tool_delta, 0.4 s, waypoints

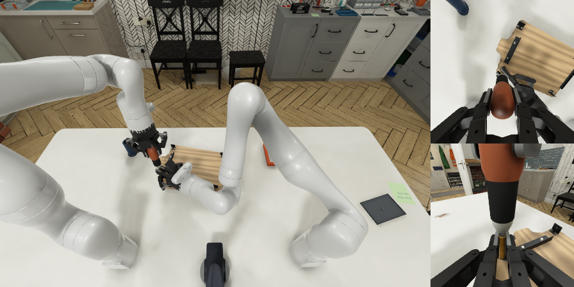R -216 682 414, -80 29 53, 55 0 83, 9. L -225 557 420, 0 100 1, 97 0 23, 34. Camera 1581, 0 77 63, 100 0 0

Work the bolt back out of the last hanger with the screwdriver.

R500503499527499492491 L500501499500500500466
